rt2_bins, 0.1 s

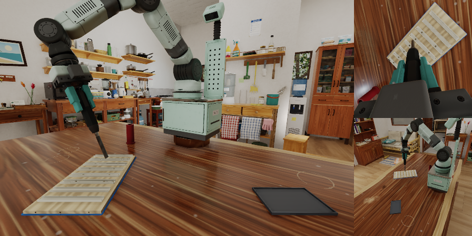R 496 -101 225, -14 36 -92, 99 -1 -15, 28. Camera 739 405 270, -82 -55 -16, -56 83 1

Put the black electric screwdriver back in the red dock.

0 112 120 137 123 127 122 255
